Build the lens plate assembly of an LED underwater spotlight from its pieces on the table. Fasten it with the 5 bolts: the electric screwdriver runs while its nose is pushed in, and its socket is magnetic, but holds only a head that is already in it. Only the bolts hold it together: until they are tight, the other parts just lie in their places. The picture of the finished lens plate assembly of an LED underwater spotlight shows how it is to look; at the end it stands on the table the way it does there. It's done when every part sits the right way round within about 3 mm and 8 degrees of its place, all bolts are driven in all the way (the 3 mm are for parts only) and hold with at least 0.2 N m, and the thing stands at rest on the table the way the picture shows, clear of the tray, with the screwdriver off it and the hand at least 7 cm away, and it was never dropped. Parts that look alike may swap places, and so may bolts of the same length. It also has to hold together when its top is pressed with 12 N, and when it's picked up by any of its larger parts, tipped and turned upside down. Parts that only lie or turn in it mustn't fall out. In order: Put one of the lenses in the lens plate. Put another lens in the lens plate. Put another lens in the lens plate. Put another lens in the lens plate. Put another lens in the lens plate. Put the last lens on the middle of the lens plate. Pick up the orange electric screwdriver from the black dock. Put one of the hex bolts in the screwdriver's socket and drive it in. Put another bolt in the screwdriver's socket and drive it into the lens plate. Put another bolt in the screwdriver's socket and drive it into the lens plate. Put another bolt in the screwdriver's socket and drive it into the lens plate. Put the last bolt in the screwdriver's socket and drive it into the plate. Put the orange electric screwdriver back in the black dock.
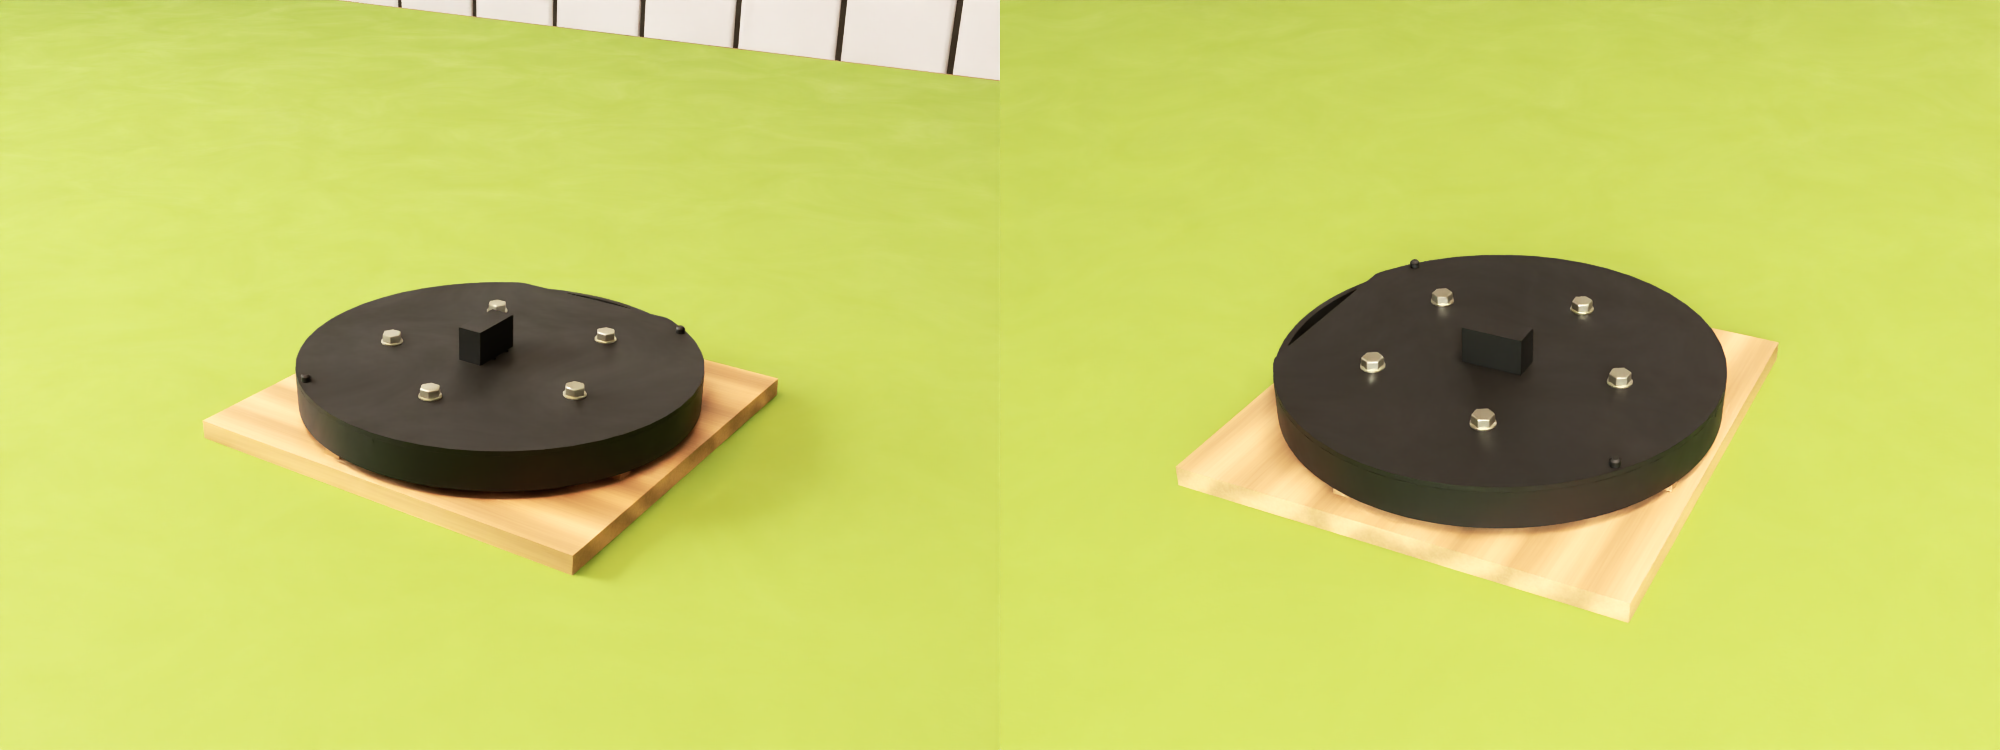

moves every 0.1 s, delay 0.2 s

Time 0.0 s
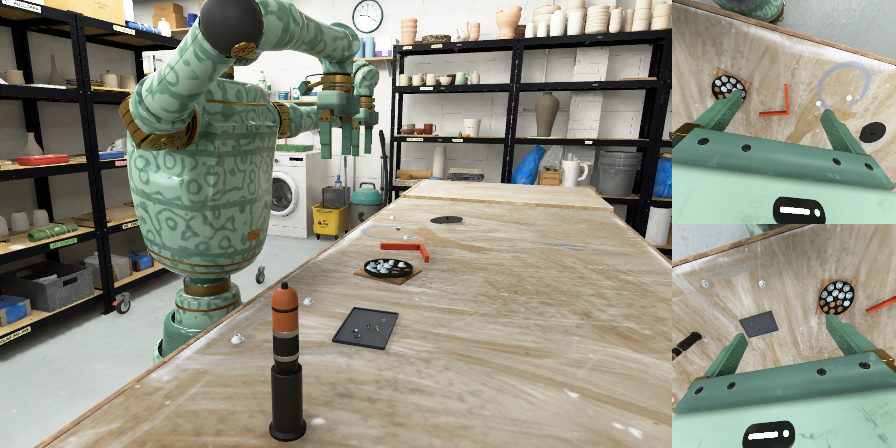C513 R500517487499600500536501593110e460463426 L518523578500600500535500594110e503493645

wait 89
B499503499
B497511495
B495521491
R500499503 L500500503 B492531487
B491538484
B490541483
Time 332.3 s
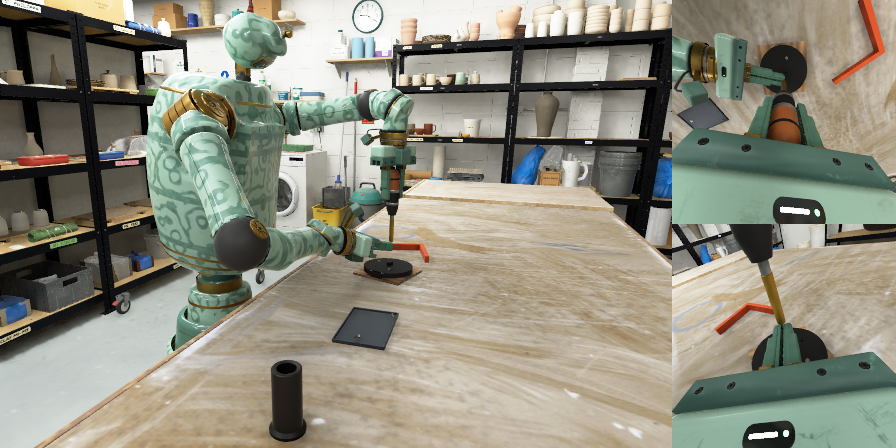C513 R535577522582524552553500415002e460550429 L535546522500600500582500557032e526486594

hold
hold
L499501500
L499499500
L499497500
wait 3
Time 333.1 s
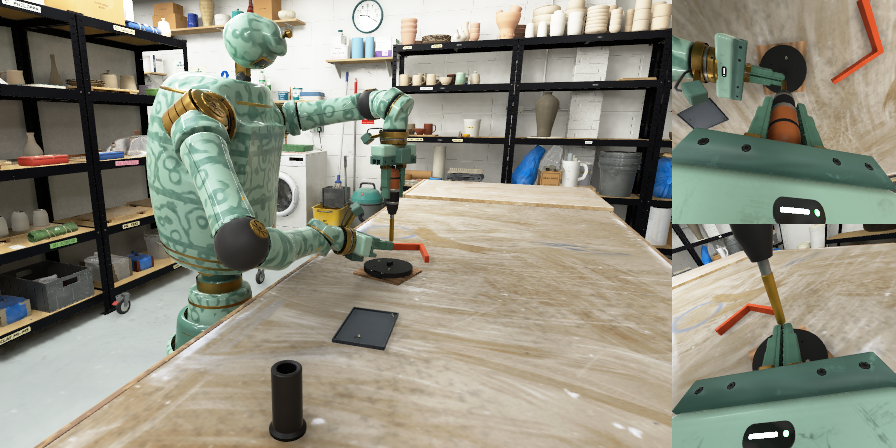C513 R535577522582523552553500415002e460550430 L535545522500600501582499557032e526486594

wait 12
L499500500
L499499500
L499497500
L499497500
L499497500
hold
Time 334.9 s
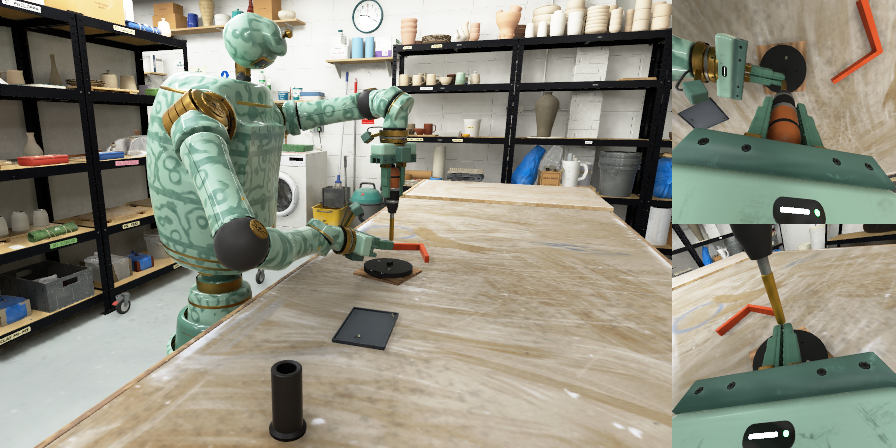C513 R535576523582522552553500415002e460550429 L535544522500600501582499557032e526485594

L499498500
hold
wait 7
L499497500
L499494500
L499490500
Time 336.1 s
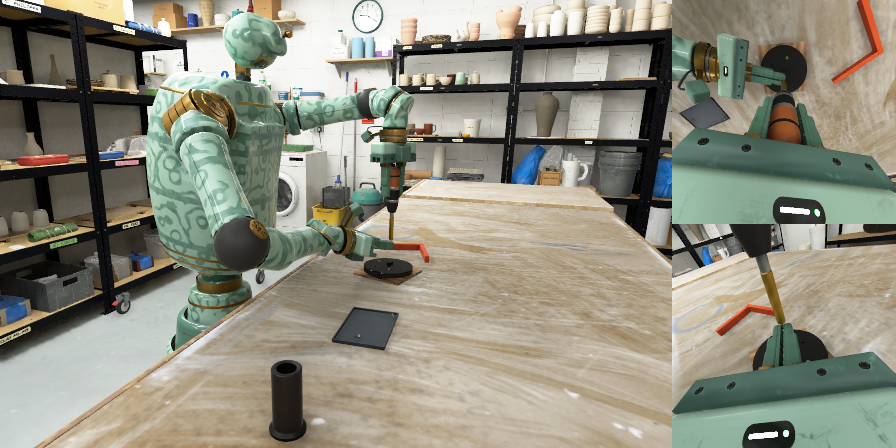C513 R535576523582522552553500415002e460550430 L535544522500600500582500557032e526485595

L499487500
L499486500
L499486500
L500488500
L500491500
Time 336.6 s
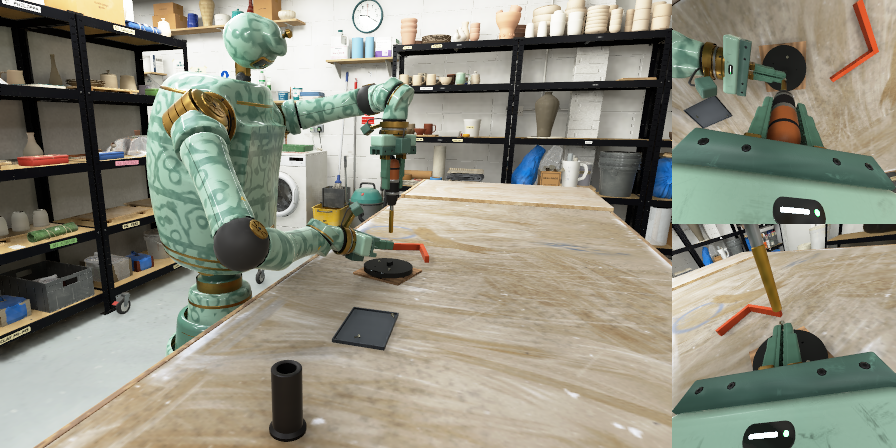C513 R535576523582522552553500415002e460550430 L534539522500600500582500557032e526482595

hold
hold
hold
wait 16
R500499498499501501500
R501498496499502503500
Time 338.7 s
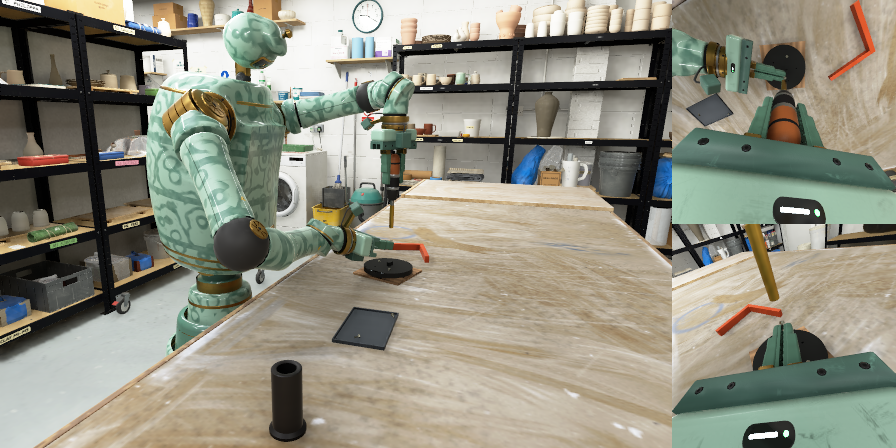C513 R535576523582522552553500415002e460550430 L534536522500600500582500557032e525480594

R502498490498505506500
R504500484496509510500
R504503477495512514500
R502507470493514518500
R497511464492514521500
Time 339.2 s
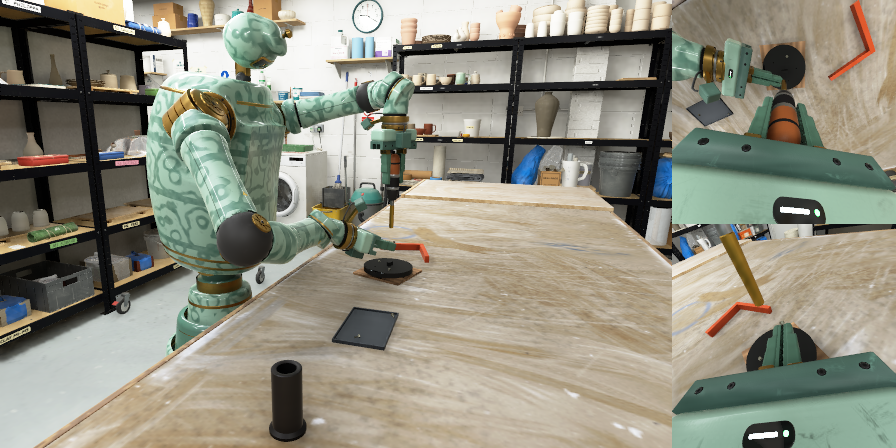C513 R536576517584534543545503411002e461547428 L534536522500600500582500557032e525480594

R493512460491513523500
R489512457491511523500
R485511455492509523500
R482511454493506522500
R480510454493504522500
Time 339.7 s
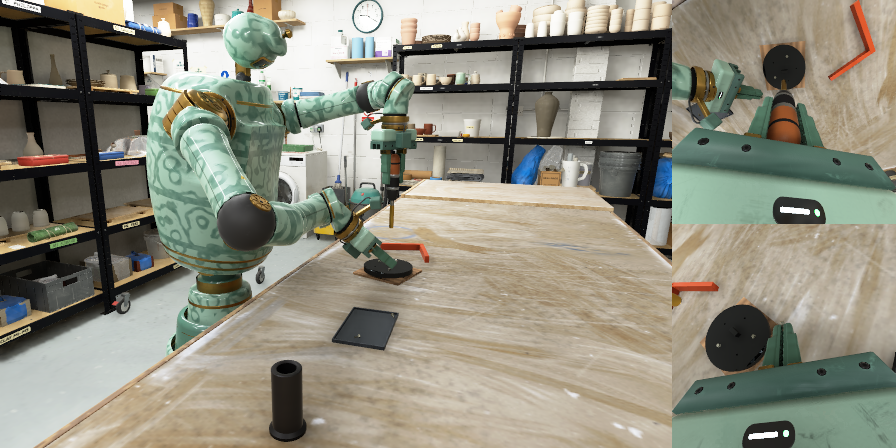C513 R533582497570569518523502403002e464539423 L534536522500600500582500557032e525480594

R479508453494503521500
R479506453495501521500
R480504452495499521500
R480502451496497521500
R481501451496495520500
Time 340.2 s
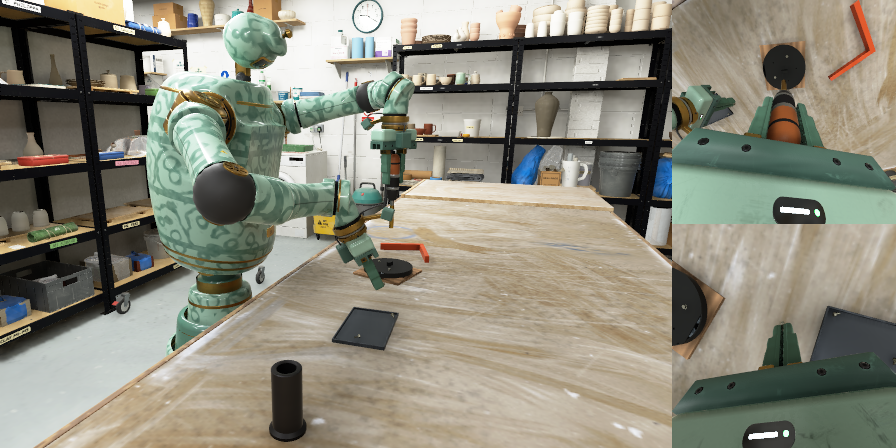C513 R522587473540591507518499402002e458525413 L534536522500600500582500557032e525480594

R483500452496493520500
R487501457496492517500
R491502465496492514500
R494503475497494510500
R496503485498496506500
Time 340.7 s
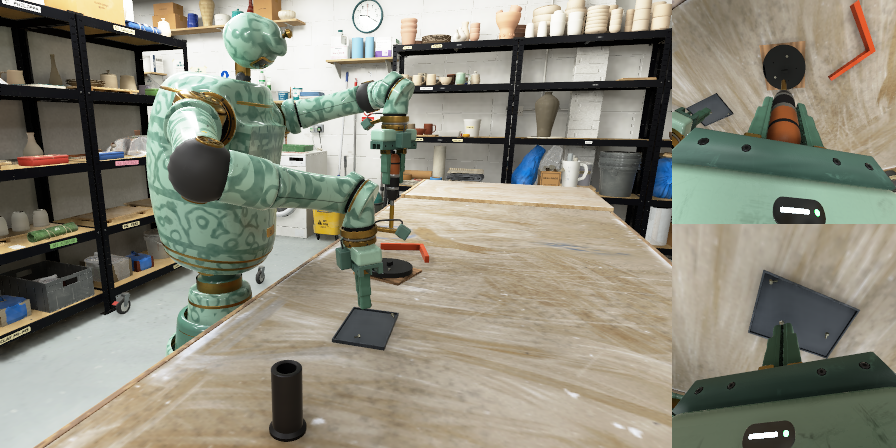C513 R514587449507600503529501404002e452516407 L534536522500600500582500557032e525480594

R498503493498498502500
hold
hold
hold
hold
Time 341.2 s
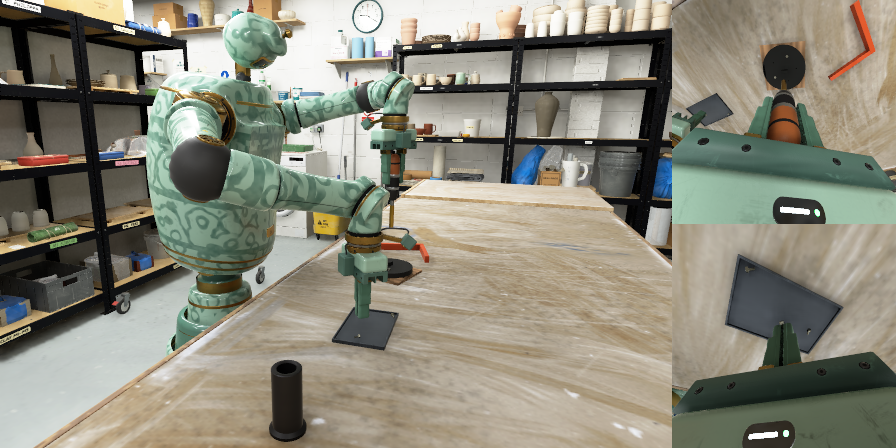C513 R512589443499600500534500406002e452516407 L534536522500600500582500557032e525480594

hold
R499501500
R499505500
R500508500
R500510500
R499509500
R499506501
hold
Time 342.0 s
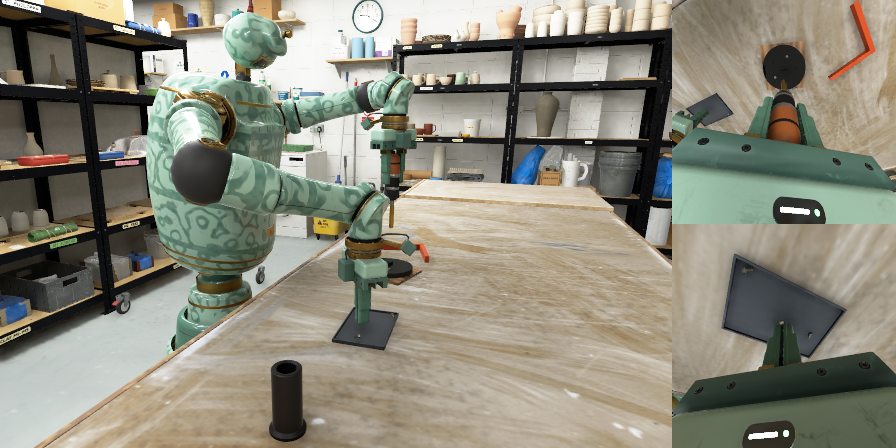C513 R512592443499600500534500406002e452517408 L534536522500600500582500557032e525480594

R500500500
hold
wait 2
R499499500500500500514
R499499500500500500508
hold
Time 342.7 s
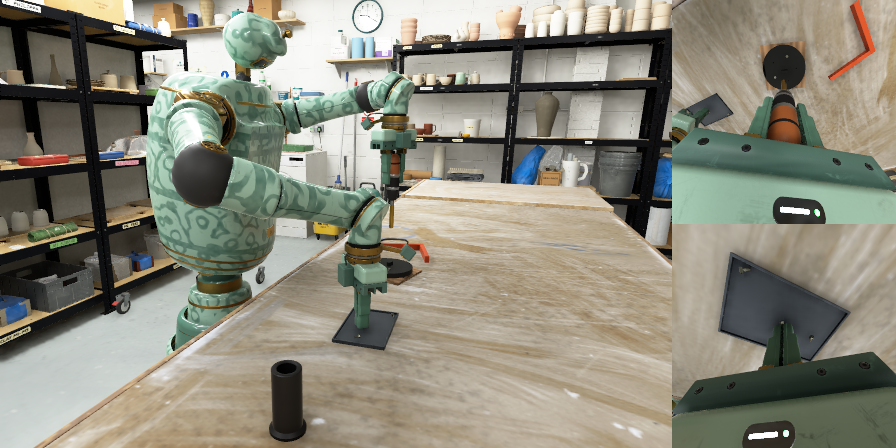C513 R512594443499600500534500406002e453518408 L534536522500600500582500557032e525480594

hold
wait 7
R500497500
R500492500
R499488501
R499487501
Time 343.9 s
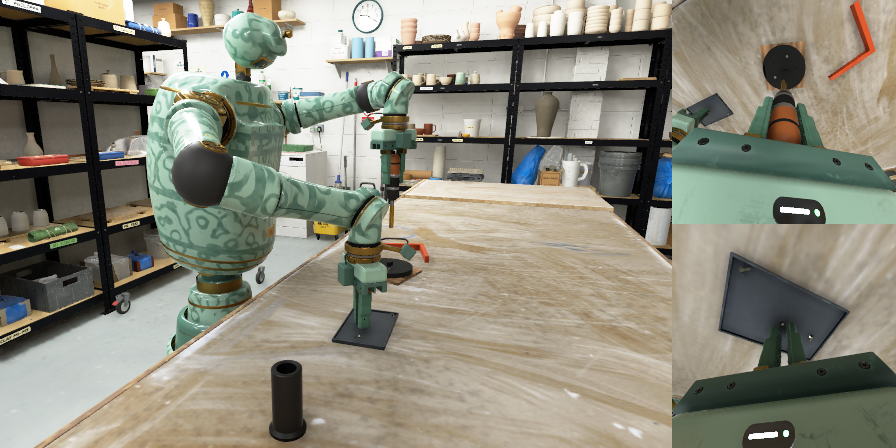C513 R512593443499600500534500406010e452518408 L534536522500600500582500557032e525480594

R499491500
R500495499
R500498500
hold
hold
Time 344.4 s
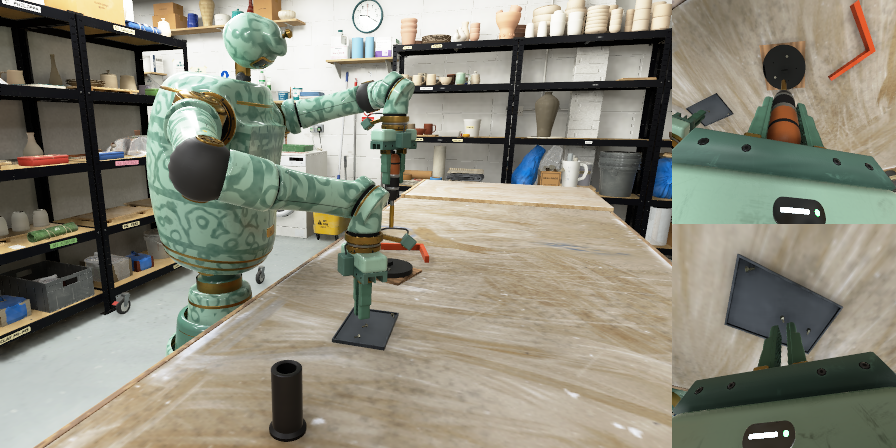C513 R512589443500600500534500406010e452516407 L534536522500600500582500557032e525480594

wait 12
R499501500
R499504500500501500500
R498508500
R497511500500501500500
R497511499500501500500
R498509500
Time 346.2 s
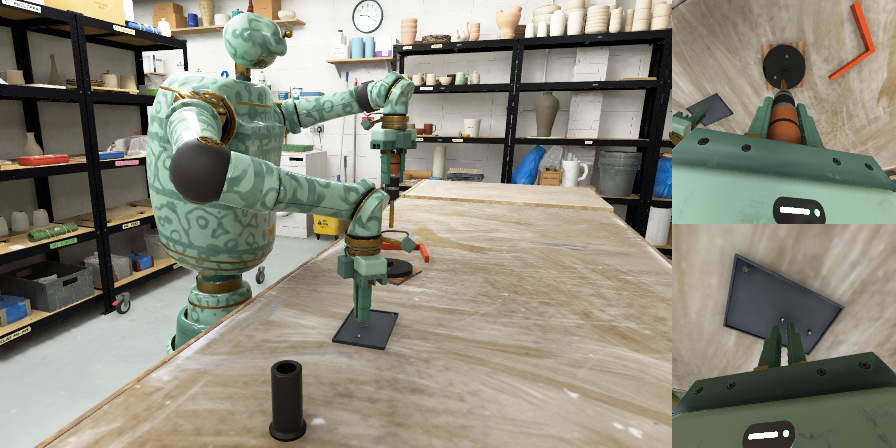C513 R512591443499600500533500406010e452517408 L534536522500600500582500557032e525480594

R500505501
R500503500
hold
R499501500
hold
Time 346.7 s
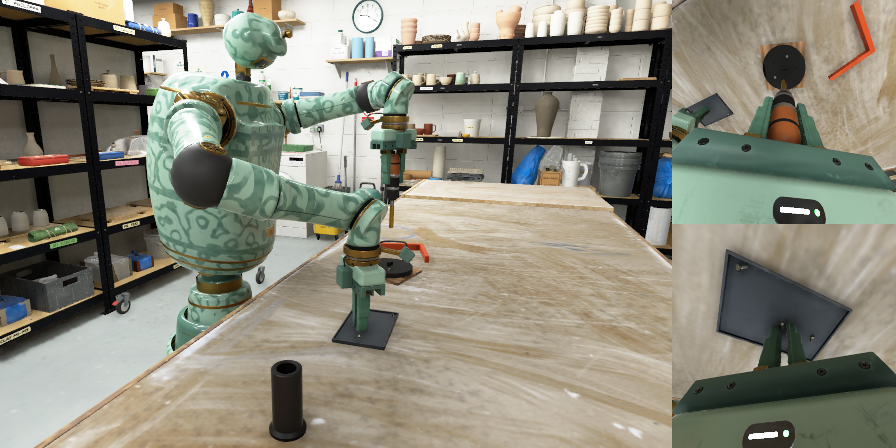C513 R512595443499600500532500405010e452518408 L534536522500600500582500557032e525480594

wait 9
R499500500
hold
hold
R499500500500500500490
hold
hold
hold
hold
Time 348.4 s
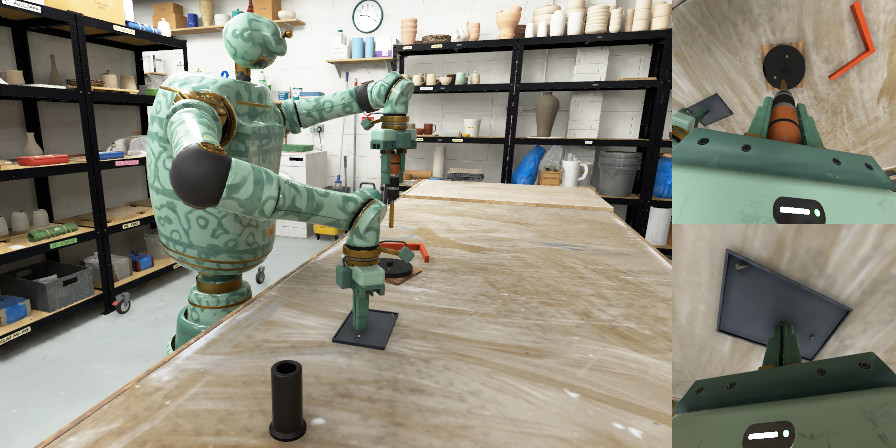C513 R511595443499600500532500405002e452518408 L534536522500600500582500557032e525480594

hold
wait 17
R499497500
R500493501501500498500
R502484504503500494500
R503476509506499489500
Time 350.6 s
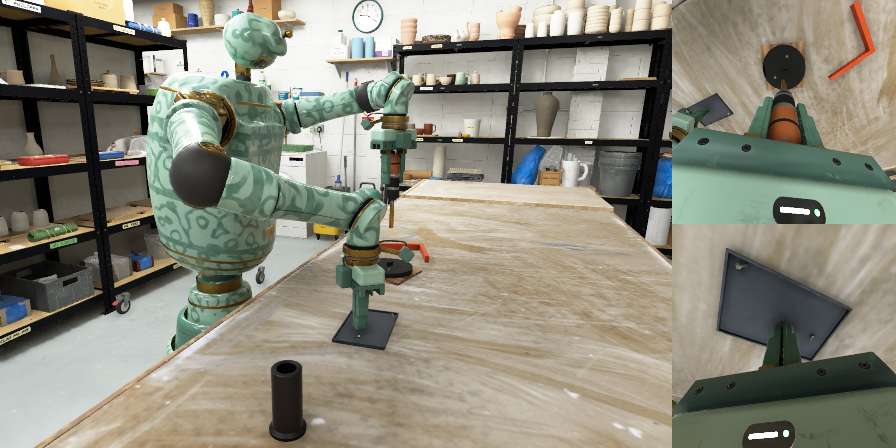C513 R511594443500600500532501405002e452518408 L534536522500600500582500557032e525480594

R506469518510497482500
R509466525513496477500
R512465533514496474500
R513468538514496474500
R514473544513496475500
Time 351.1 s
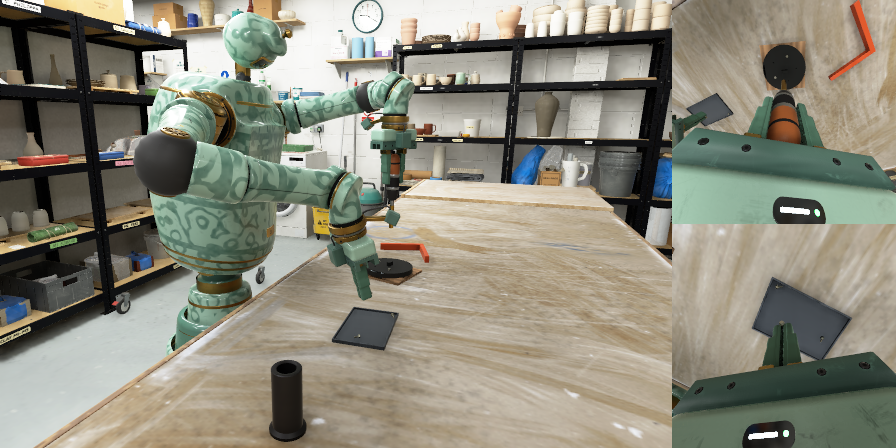C513 R515580451528595516537505407002e441513404 L534536522500600500582500557032e525480594

R513479547512496477500
R512486551511496479500
R511491553510497480500
R511497555510497481500
R510501555509497482500
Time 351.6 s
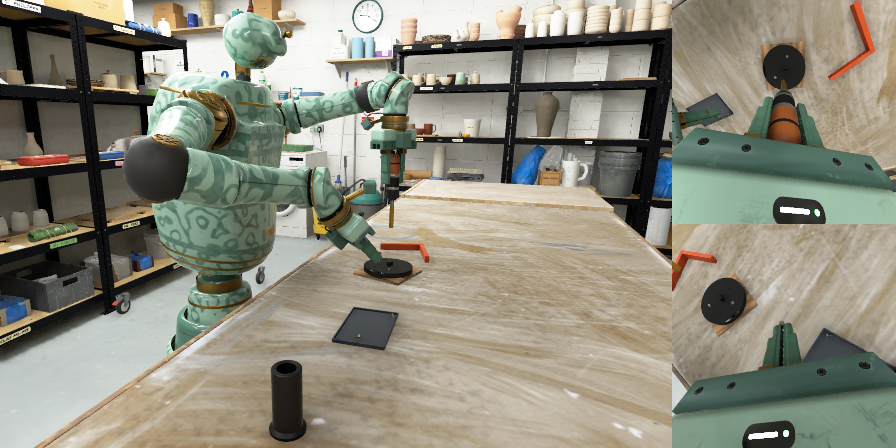C513 R522569475561570536545506411002e438515404 L534536522500600500582500557032e525480594

R510506555508498483500
R510509554508498483500
R510511553508498483500
R511512549507499484500
R512512544506499486500
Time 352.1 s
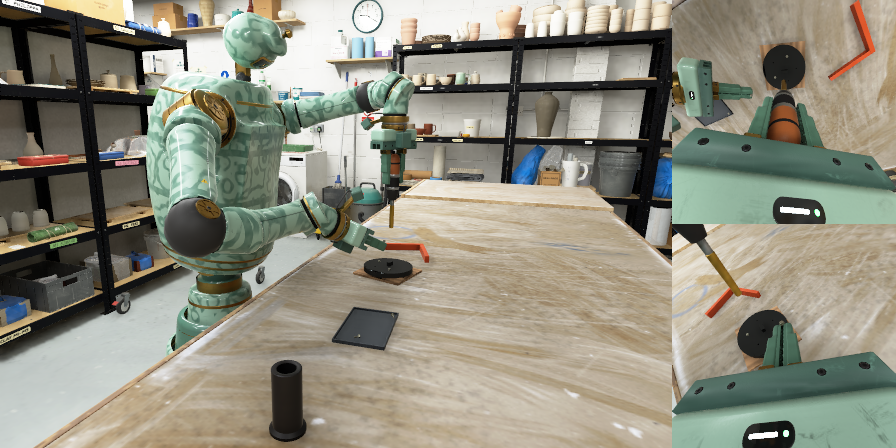C513 R528571503577542548552504414002e445539415 L534536522500600500582500557032e525480594

R512510536505499489500
R510506525503499493500
R507504515501500496500
R503502507
hold
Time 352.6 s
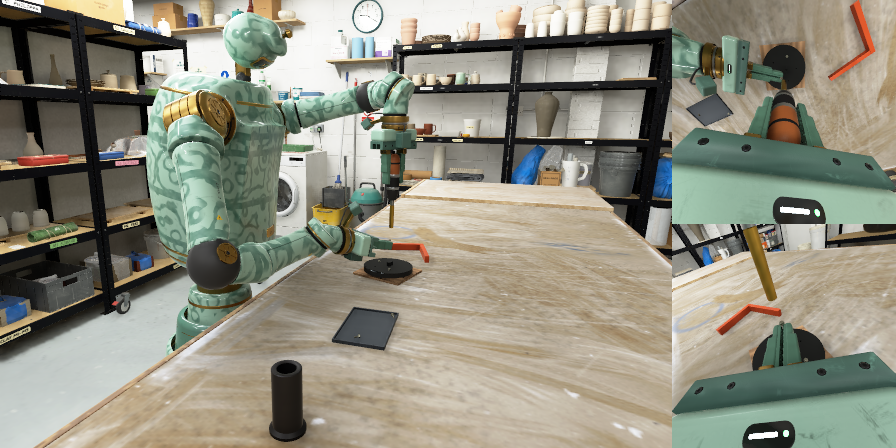C513 R535576522582522552554500416002e446560434 L534536522500600500582500557032e525480594

hold
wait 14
L499500501
L499504501
L500509501
L500512501
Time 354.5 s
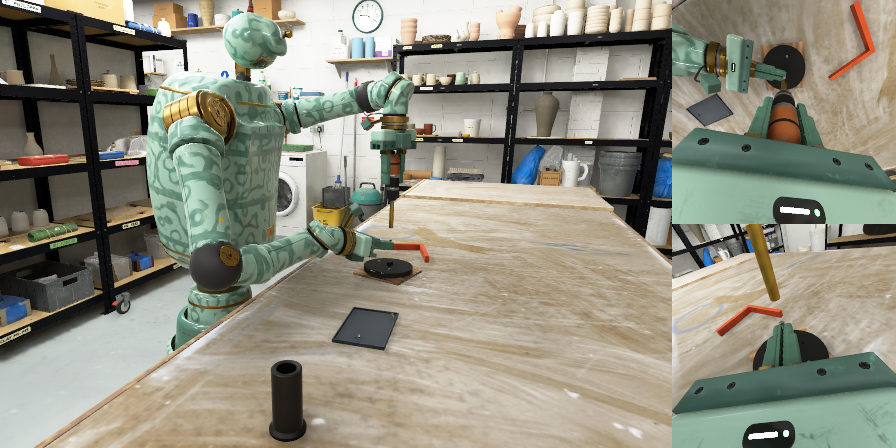C513 R535576523583521552553500415002e446561436 L534537522500600500582500557032e525480595

L499512501
L499509501
L499504500
hold
hold
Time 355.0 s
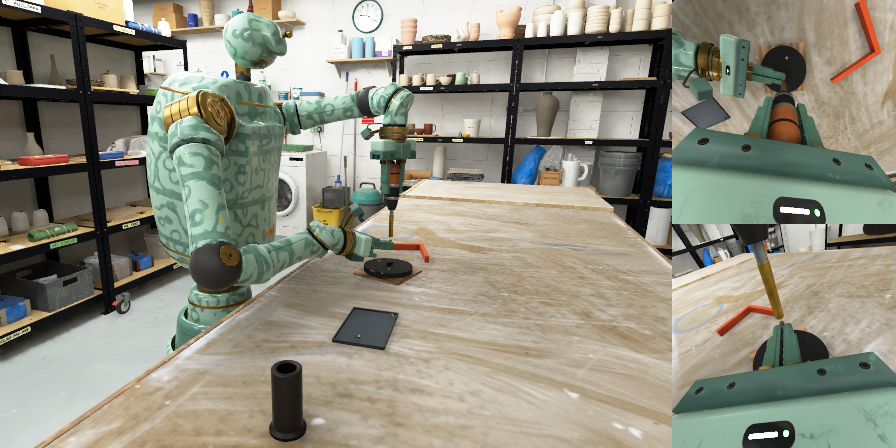C513 R535576523583521552553500415002e446561436 L534543523500600500582500557032e526484595

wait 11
L500501500
L500503500
L499504500
L499504500
L499504500
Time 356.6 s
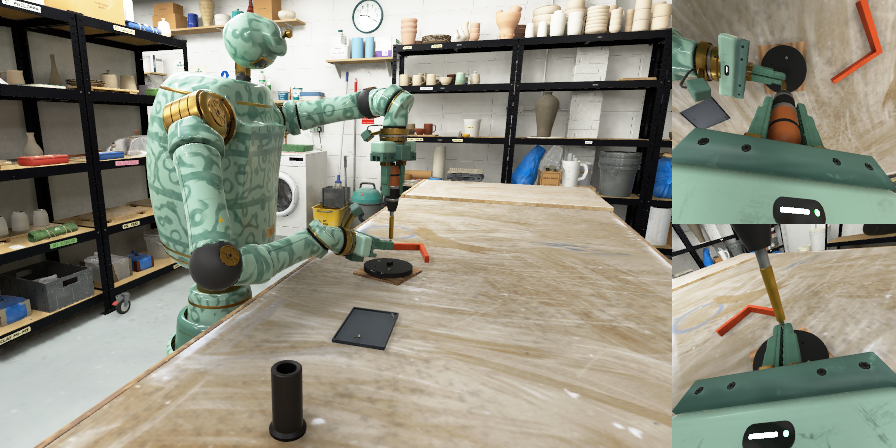C513 R535576523583521552553500415002e446561436 L535544523500600500582500557032e526485595

R500498501 L499504500
L499505501
L499506501
hold
R499496500 L499503500
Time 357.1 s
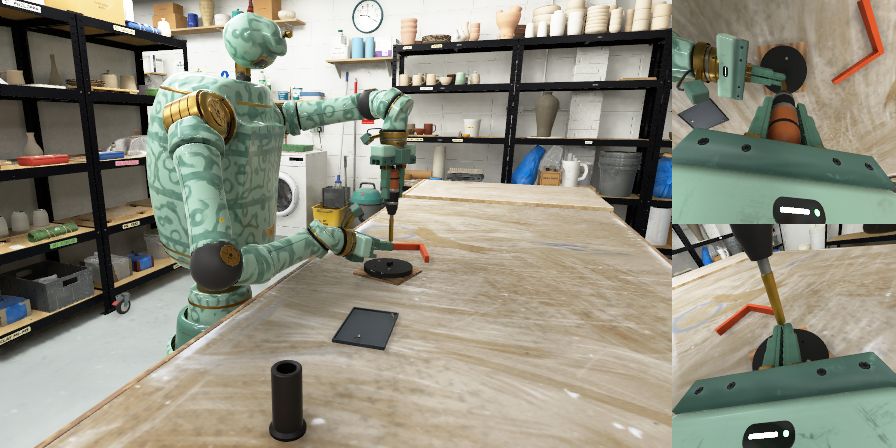C513 R535577523582522552553500415002e447561436 L534546523500600500582500557032e526486595

hold
hold
L499502500
L499500500
L499498500
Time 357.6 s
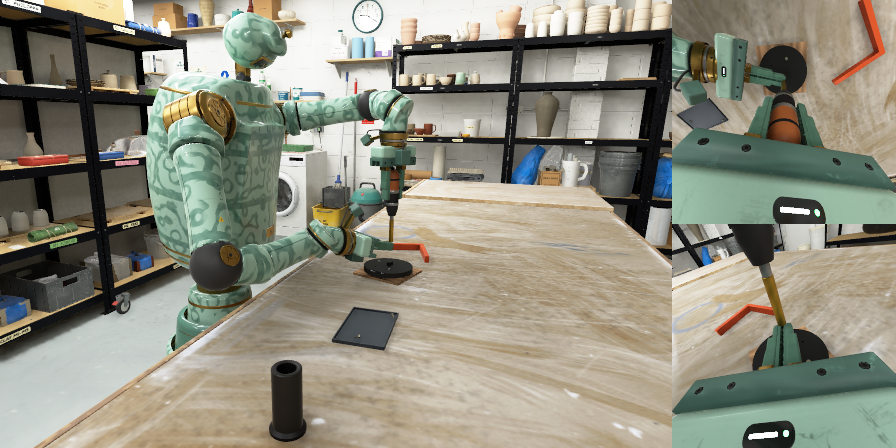C513 R535577523583522552553500415002e447561436 L535546523500600500582500557032e526486595

L498497500
hold
hold
L499500499
hold
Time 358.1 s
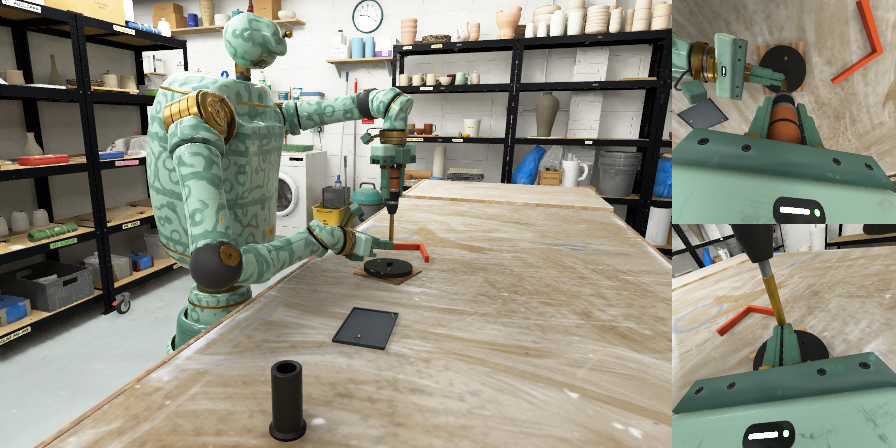C513 R535576523583522552553500415002e446561436 L535545523501600500582499557032e526485595

hold
hold
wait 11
R500499501500500500514
R500499501500500500507
hold
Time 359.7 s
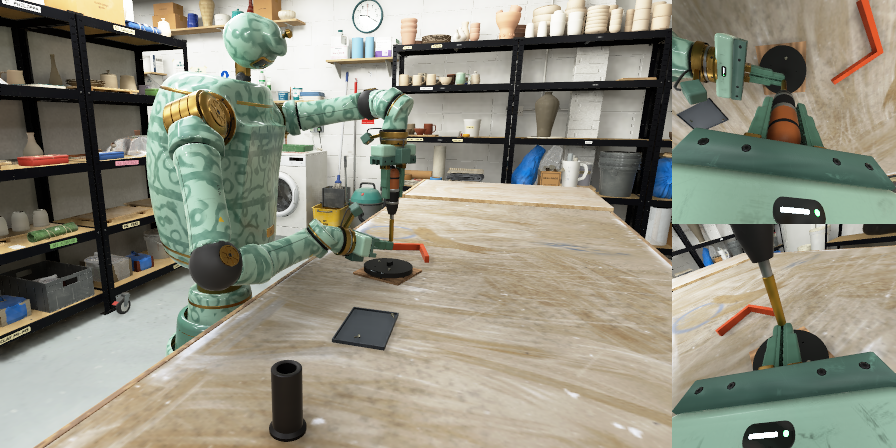C513 R535576523583522552553500415002e446561436 L535545523500600501582499557032e526485594

R500499500500500500497
hold
R499499500501500499504
hold
R500500500500500500500 L499499501
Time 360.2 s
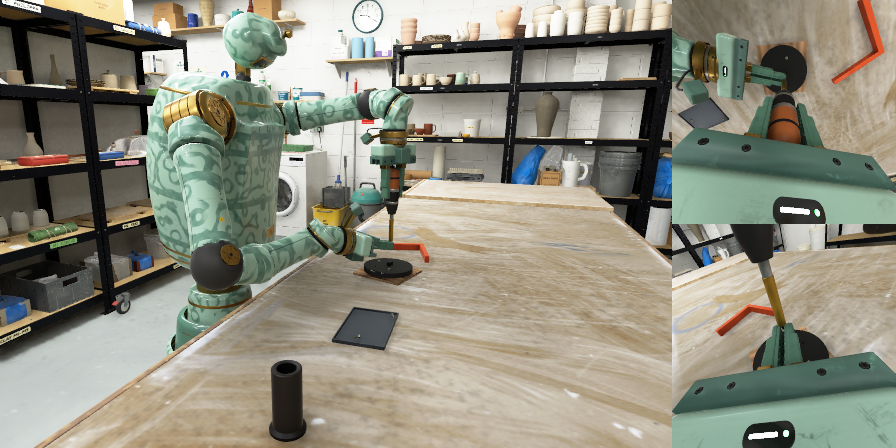C513 R535576523583522552553500415004e447561436 L535545523500600500582500557032e526486595

R500502500
R500507500 L499497500
R500512500499500501500 L500496501
R500514500498500503500 L502496504
R501514501498500504494 L504497508
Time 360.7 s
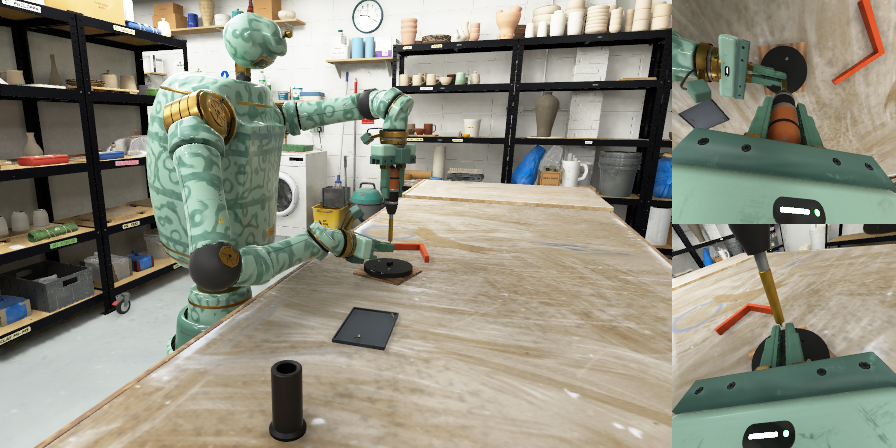C513 R535579523582522552553500415006e446562437 L534545523500600500582500557032e526486595

R501512502498500505500 L507498513e501505512
R500508501498500504500 L508501515
R500506501 L507505514
R499505500 L505509511
R499502500 L503512506
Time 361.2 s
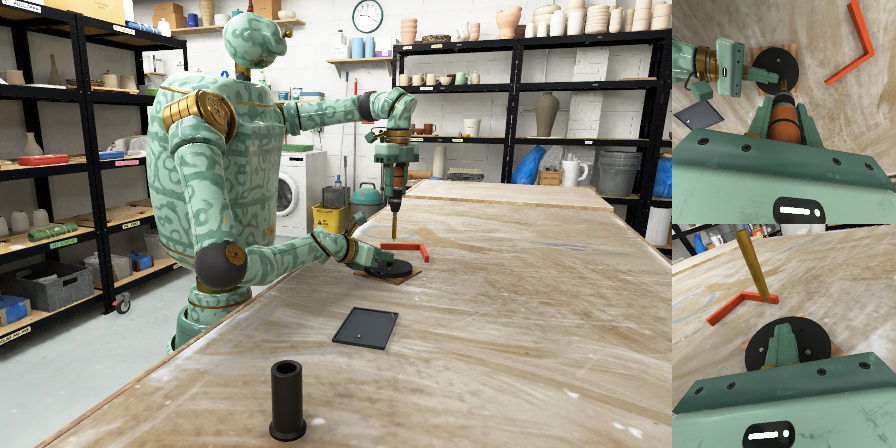C513 R536585523581529551553501415000e448561437 L538545528500600500582500557032e527487599

R499503500 L501512503
L500510501
L500505500
hold
hold
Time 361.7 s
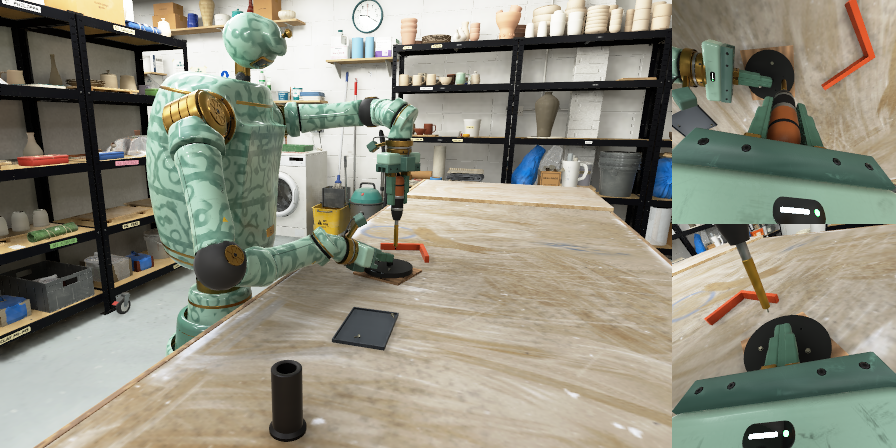C513 R536585523581528551553501415000e448562437 L539551531500600500582500557032e527491602

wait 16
L500501500
L499505500
L499509500
L500513499
L500514499
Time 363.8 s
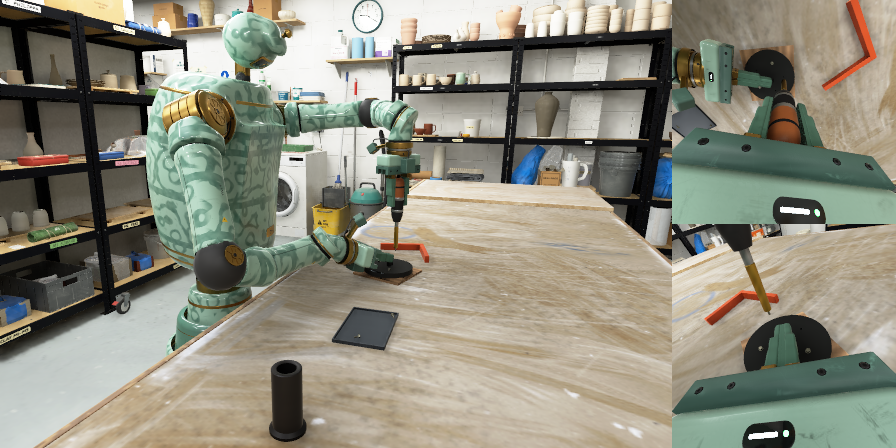C513 R536585523581528551553501415000e448562438 L539552530500600500582500557032e527492602

L500511500
L500507500
L501503500
L500502500
L500500501
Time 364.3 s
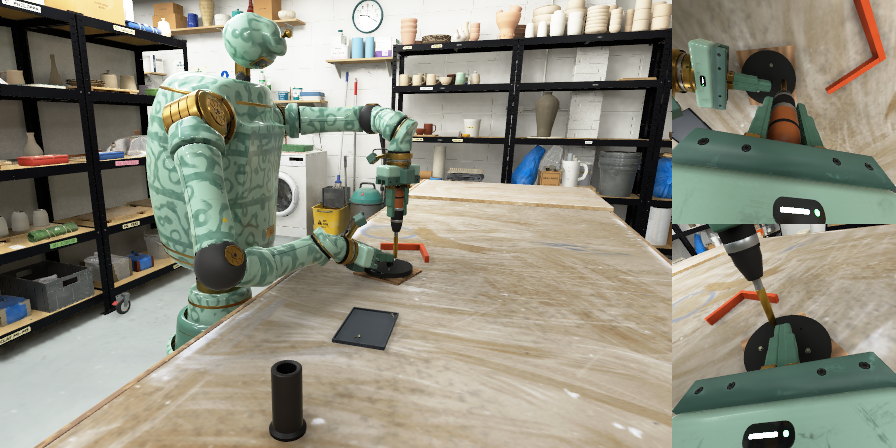C513 R536585523581528551553501415000e448562438 L539559530500600500582500557032e527496602

L499500502
L498499501
hold
L499499498
L500500498
